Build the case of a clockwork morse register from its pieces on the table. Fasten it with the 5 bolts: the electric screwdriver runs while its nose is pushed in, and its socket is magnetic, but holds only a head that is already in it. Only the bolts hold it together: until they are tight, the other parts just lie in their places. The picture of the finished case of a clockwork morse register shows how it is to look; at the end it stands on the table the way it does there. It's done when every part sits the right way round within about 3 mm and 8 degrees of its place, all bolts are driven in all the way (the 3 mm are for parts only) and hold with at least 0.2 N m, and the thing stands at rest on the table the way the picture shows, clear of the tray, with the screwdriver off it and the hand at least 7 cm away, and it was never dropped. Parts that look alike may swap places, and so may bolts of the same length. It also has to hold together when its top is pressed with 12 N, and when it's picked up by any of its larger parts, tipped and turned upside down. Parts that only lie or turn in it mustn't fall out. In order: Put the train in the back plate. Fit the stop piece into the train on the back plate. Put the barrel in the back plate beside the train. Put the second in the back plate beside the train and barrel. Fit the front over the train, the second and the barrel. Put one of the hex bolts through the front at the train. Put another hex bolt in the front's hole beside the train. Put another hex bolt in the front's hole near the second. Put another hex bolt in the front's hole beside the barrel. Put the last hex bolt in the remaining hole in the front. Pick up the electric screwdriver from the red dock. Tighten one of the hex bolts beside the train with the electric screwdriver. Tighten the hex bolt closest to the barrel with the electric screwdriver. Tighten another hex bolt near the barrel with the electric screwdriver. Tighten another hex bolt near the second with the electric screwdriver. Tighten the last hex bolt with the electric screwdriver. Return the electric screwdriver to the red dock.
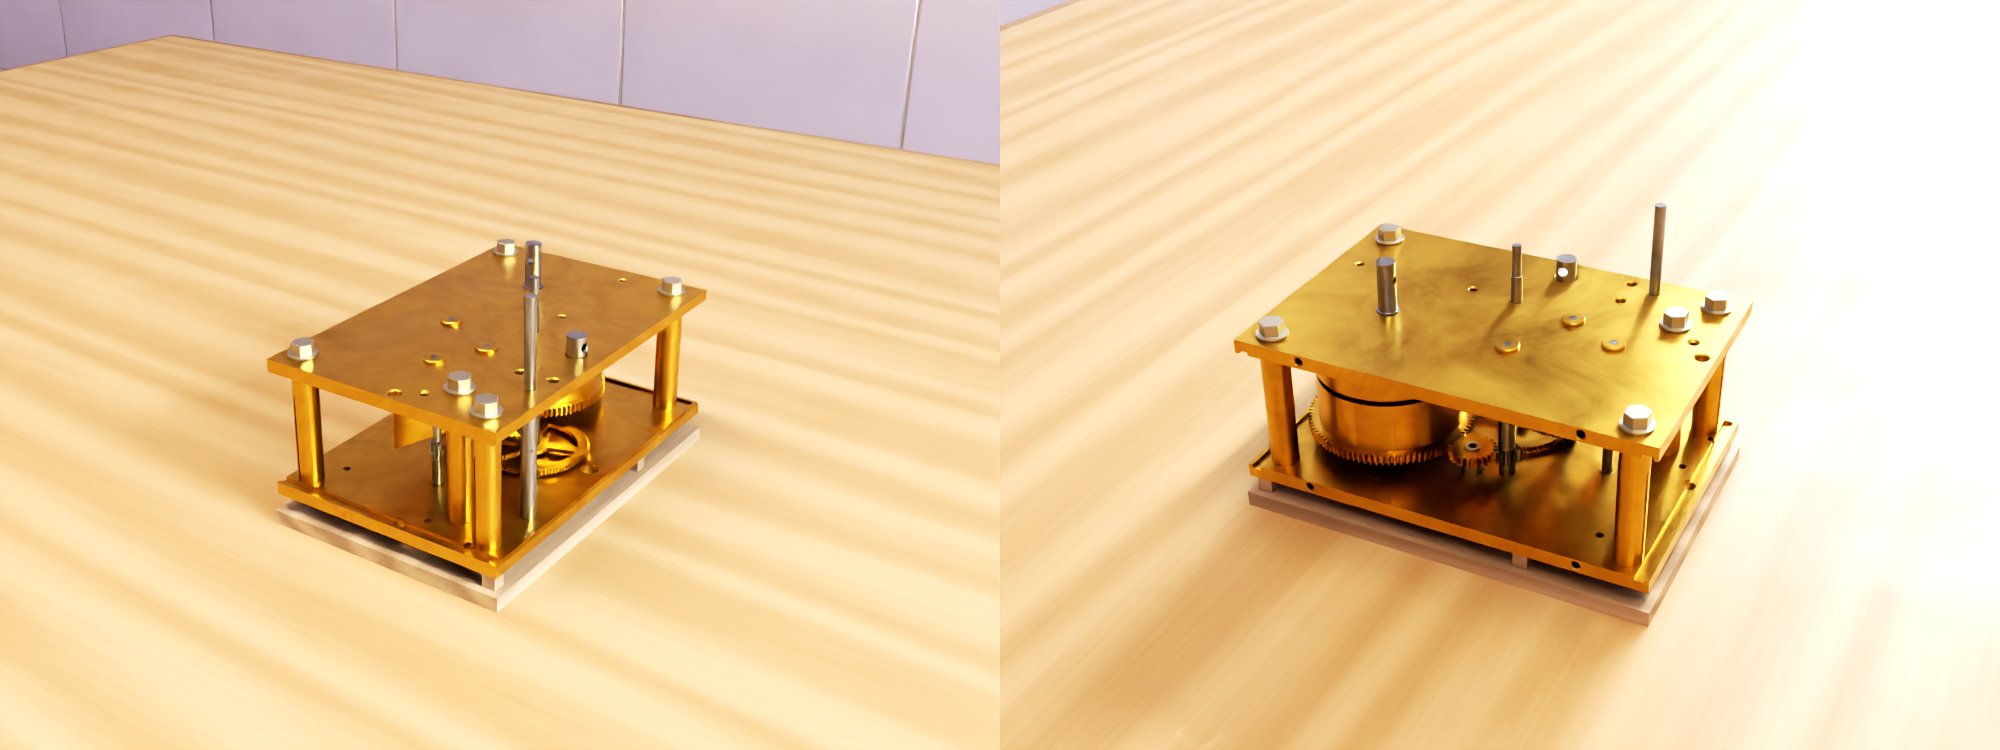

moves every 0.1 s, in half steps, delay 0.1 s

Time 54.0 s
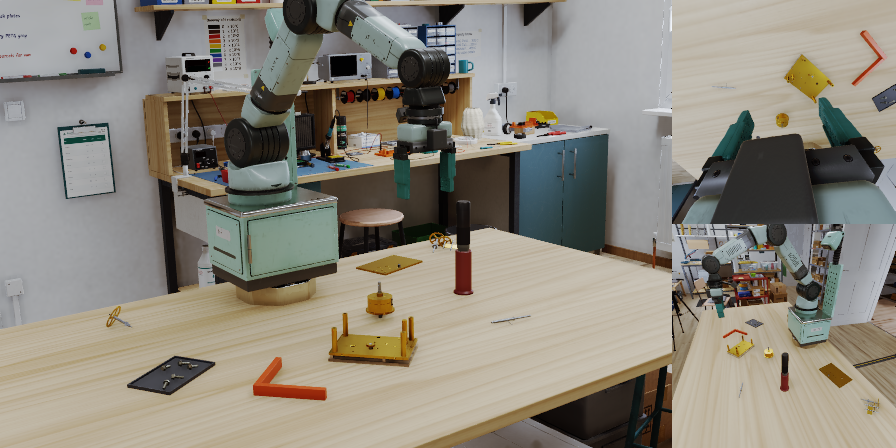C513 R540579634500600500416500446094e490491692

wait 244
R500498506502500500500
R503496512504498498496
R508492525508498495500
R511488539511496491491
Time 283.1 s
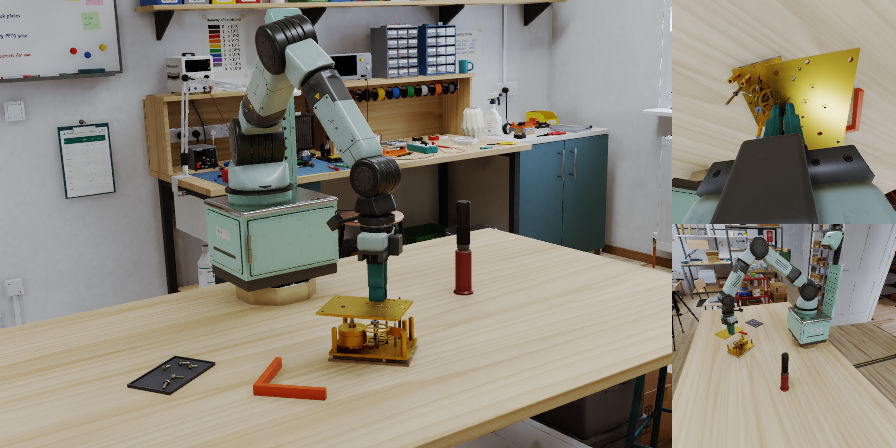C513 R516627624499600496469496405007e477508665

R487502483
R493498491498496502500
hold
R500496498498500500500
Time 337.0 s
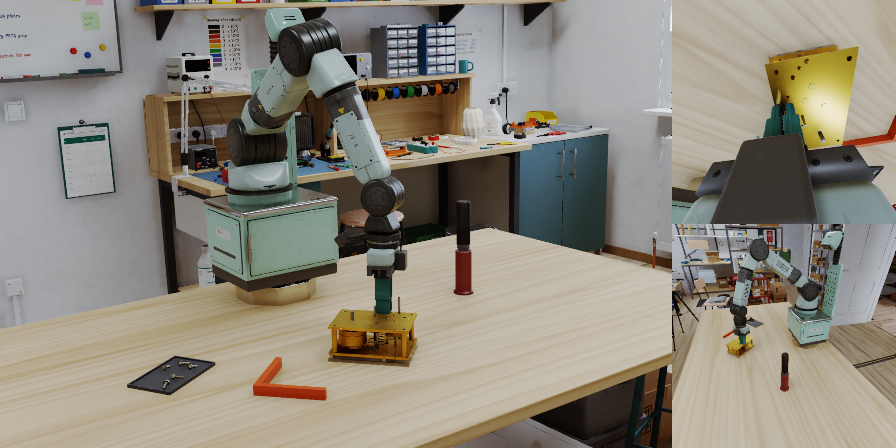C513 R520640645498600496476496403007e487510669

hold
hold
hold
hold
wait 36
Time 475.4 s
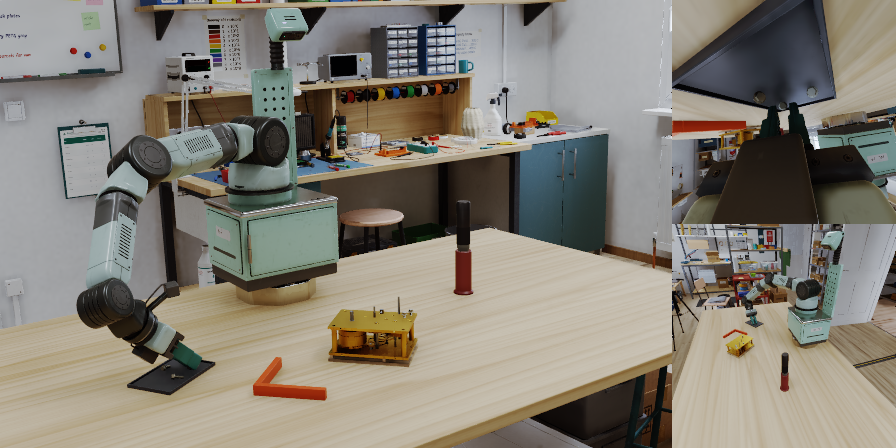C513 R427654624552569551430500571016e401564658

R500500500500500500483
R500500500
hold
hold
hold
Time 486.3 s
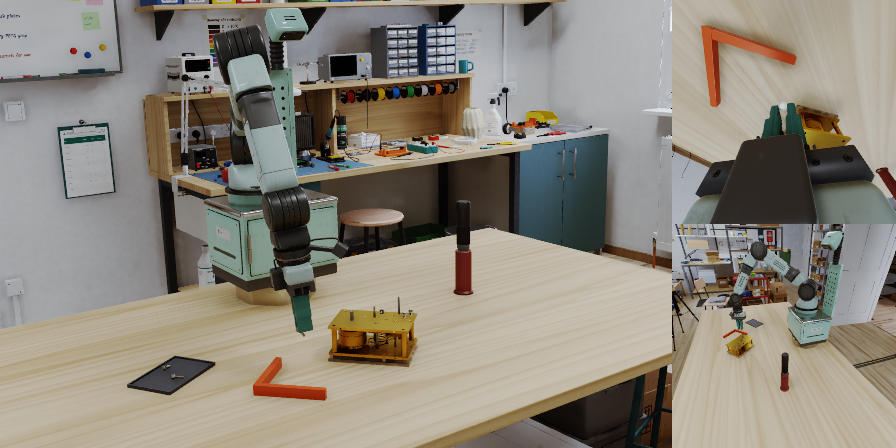C513 R483638619507600502479499598010e460511659

R596480502495528539500
R598482502497528538500
R597482504499528538500
R593482504503528538500
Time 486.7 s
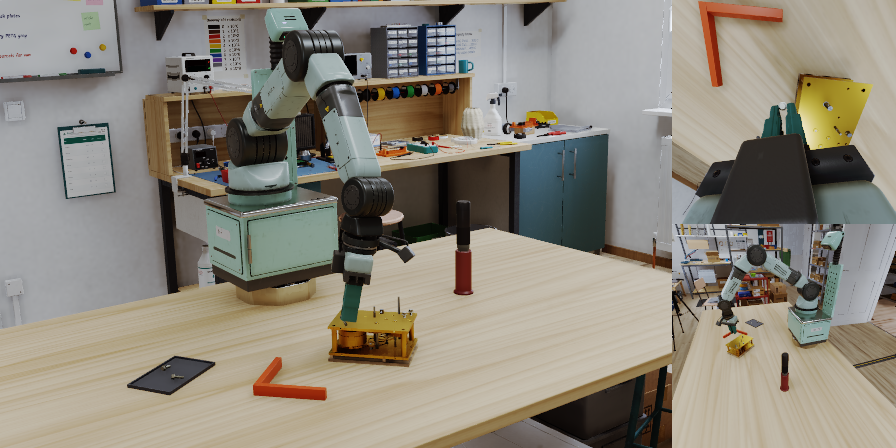C513 R504633619479598500501500600010e492515667

R593482504505528538500
R585488505505524534500
R563512505504518524500
R536534501503512514500
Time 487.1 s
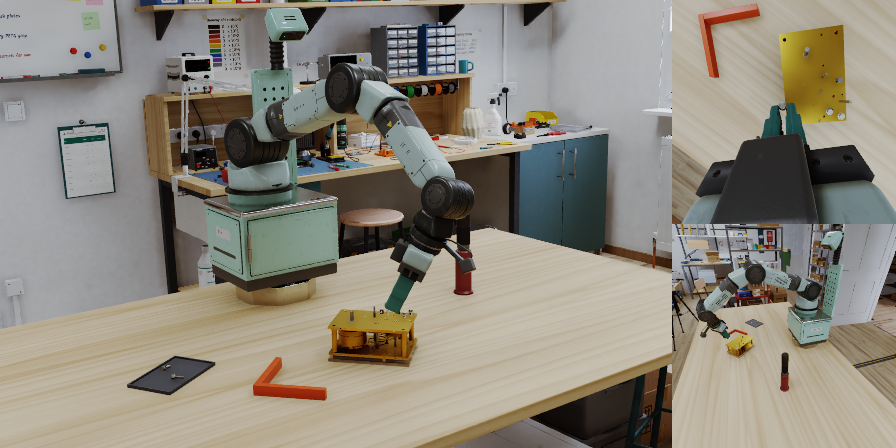C513 R524629620454588510521500598010e512534671

R514540501503506508500
R502530500
R498514500
hold
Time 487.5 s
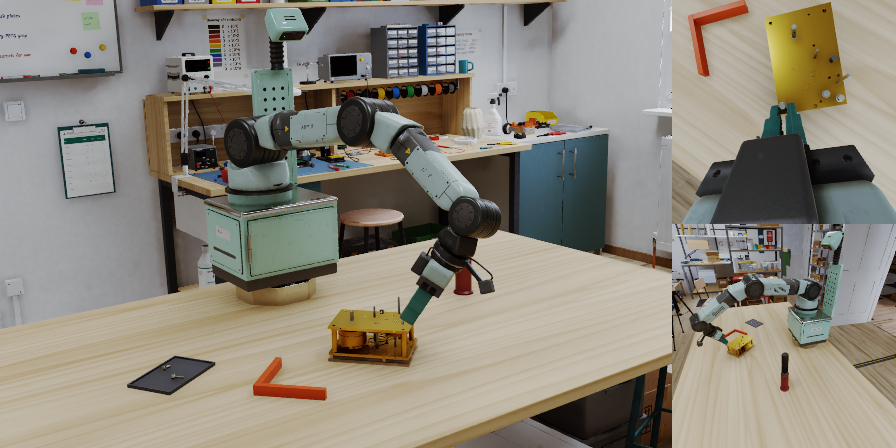C513 R529636620448585514526500596010e515548669

R500500500
hold
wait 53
R500504498498500500500
R502508498496500500500
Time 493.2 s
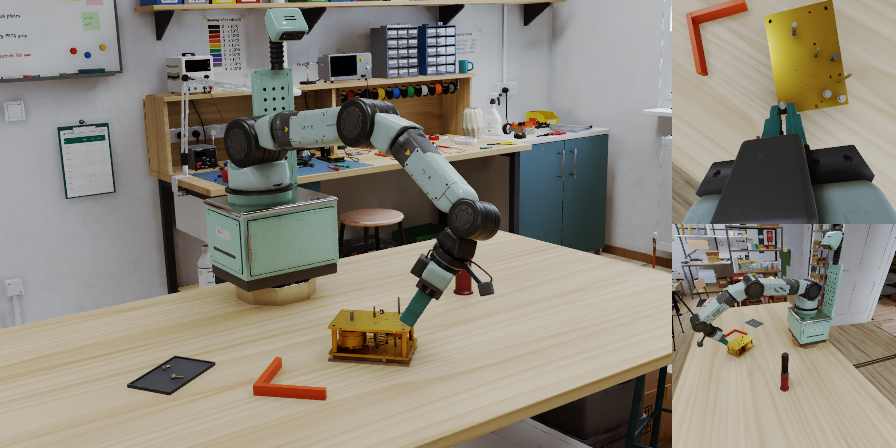C513 R529637620449585514526500596010e515548669

R502510500496500500500
R500510500
hold
R500502500
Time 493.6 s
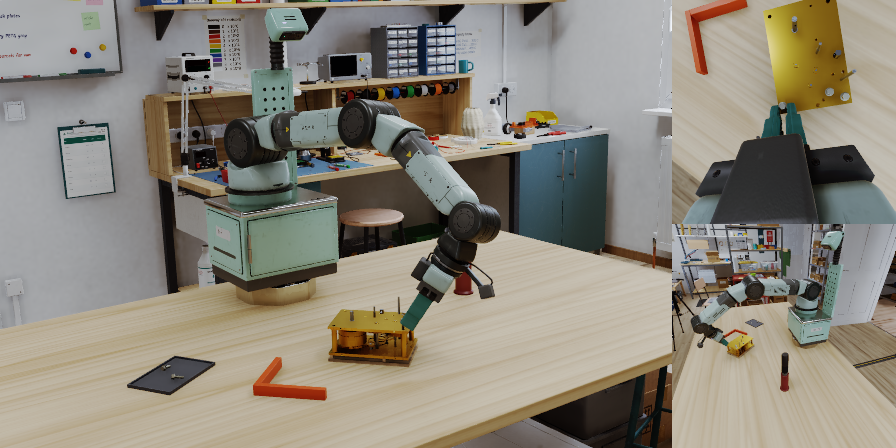C513 R529638620448585512526503596010e516549670

hold
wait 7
R500502500
R500508500500500500514
R500508500500500500505
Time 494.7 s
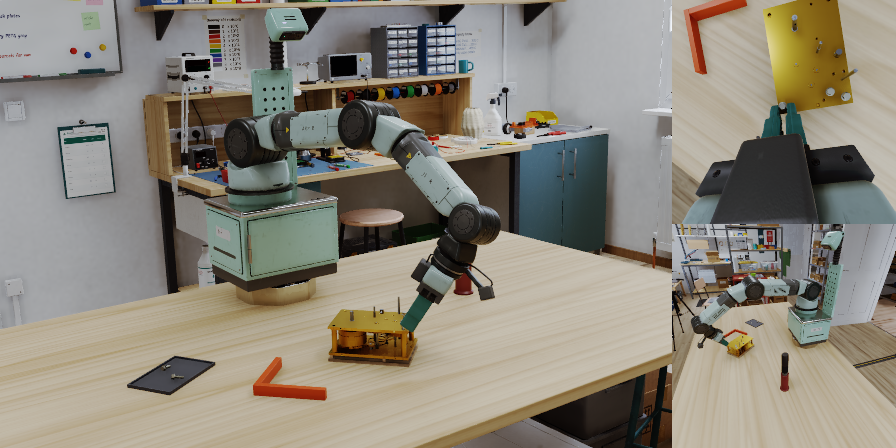C513 R529639620448585512526503596010e516550670

hold
hold
hold
hold
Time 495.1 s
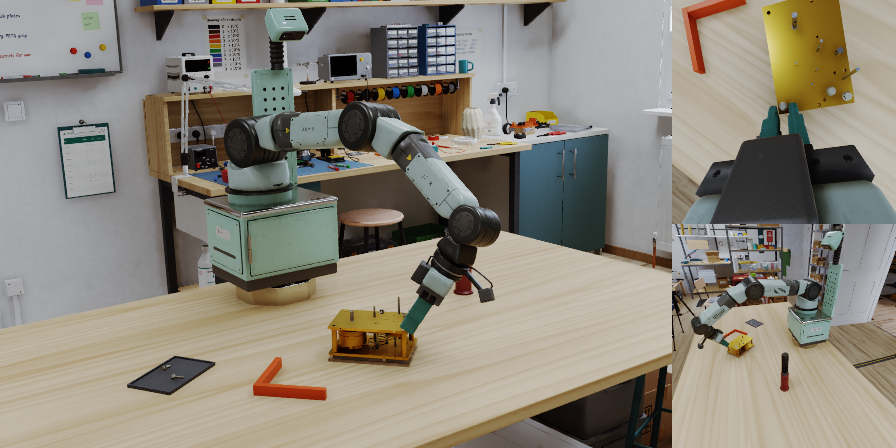C513 R529640620449585512526503596015e516550670

hold
hold
hold
hold
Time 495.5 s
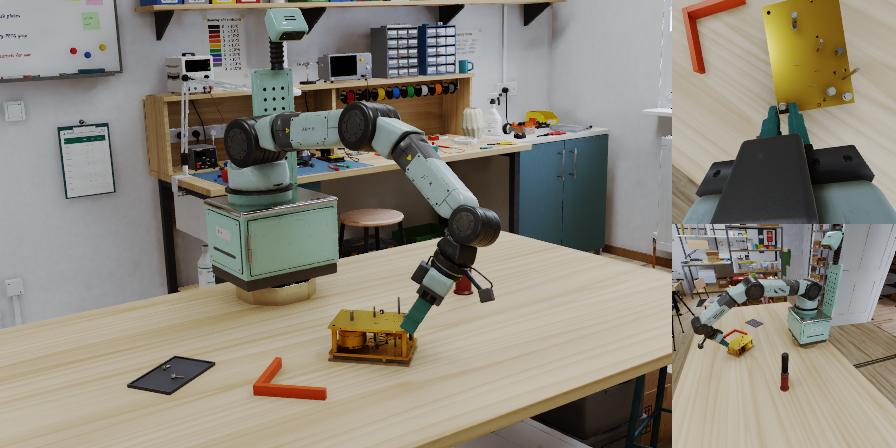C513 R529640620448585512526503596015e516550670

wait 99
R502496500
R504484500
R498472498504500498504
R480464498511500493500
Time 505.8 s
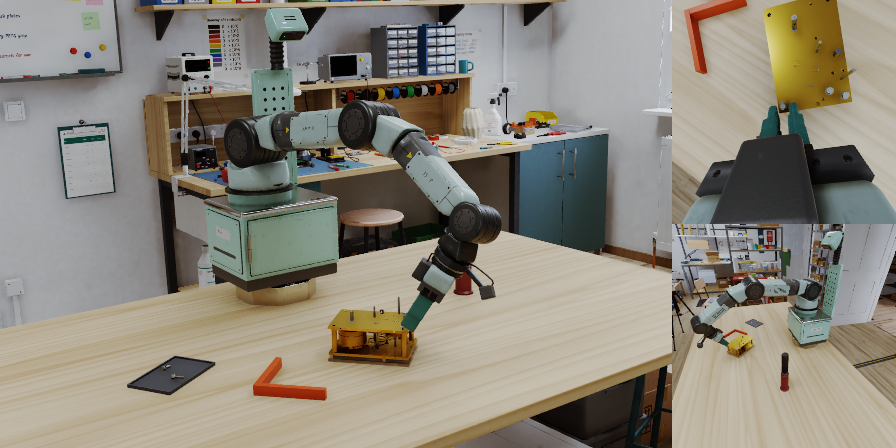C513 R530638620449585512526502596015e516550670

R452470496521500486500
R421490497530498479500
R402508498534498473500e411462443
R398514499534498469500
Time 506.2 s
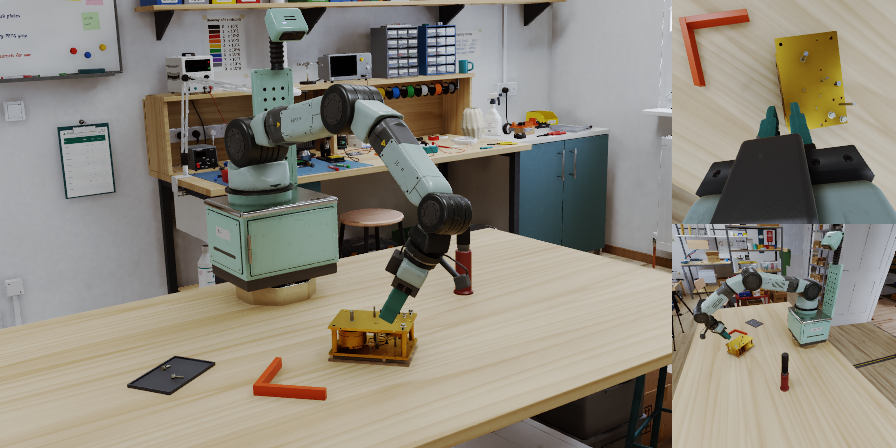C513 R517634619459587527524483595019e507541665

R397514497529498467500
R401514496525498464500
R403514496521498462505
R397514495517498458500
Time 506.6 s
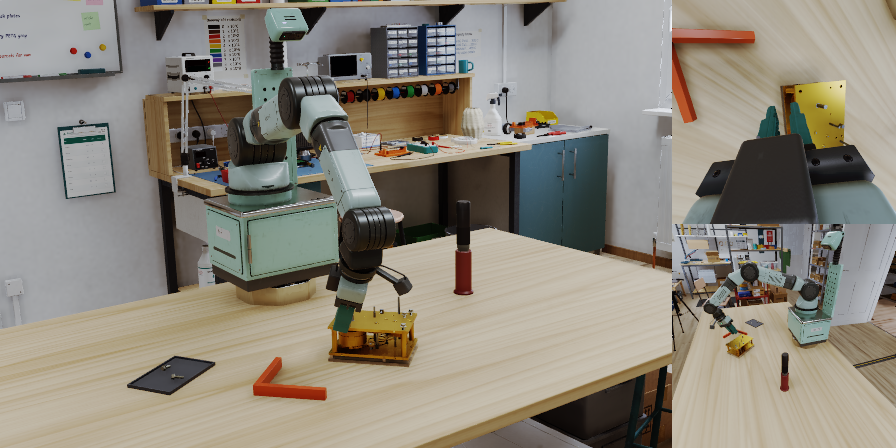C513 R495637619481588544515458590019e486535654

R401516494512498457503
R401516492508500457500
R401514492504500455500e370512485
R401512490498500456500
